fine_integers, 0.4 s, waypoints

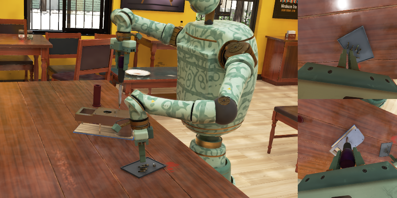R 414 -144 1060, 0 1 -100, -50 87 0, 35. L 475 282 821, -15 5 -99, -32 -95 0, 8. Base. Camera 1017 1432 1423, -41 -87 -29, -91 41 8
41402,-14353,105996,-8044,30322,83,3458,47488,28233,82134,-30641,5118,2482,765,0,0,0

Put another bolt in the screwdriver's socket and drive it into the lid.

41237,-14544,105192,-8044,30321,81,2461,47485,28235,82142,-30737,4982,2484,882,-1,33,0
